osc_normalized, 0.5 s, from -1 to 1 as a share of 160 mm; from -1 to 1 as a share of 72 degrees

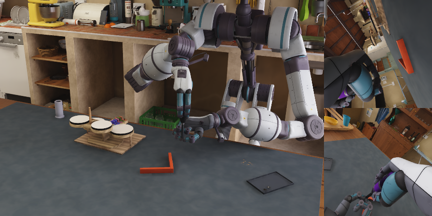R 770 -41 1004, 0 0 -100, 94 34 0, 24, tips 22 37 152, 33 80 154, 9 82 153. L 774 -43 886, 99 1 -13, -3 99 -14, 0, tips 26 -50 133, 28 -66 136, 9 -55 82. Base. Camera 2017 472 1547, -84 -41 -37, -44 90 0

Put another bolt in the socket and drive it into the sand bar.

[0.000, 0.000, 0.000, 0.000, 0.000, 0.000, 0.84, 0.000, 0.007, -0.001, 0.000, 0.000, 0.000, 0.000, 0.000, 0.000, 0.004, 0.001, -0.003, 0.023, 0.003, 0.001, 1.00, 0.000, 0.000, 0.000, 0.000, 0.000, 0.000, 0.000, -0.008, -0.022, 0.000, 0.000, 0.000]
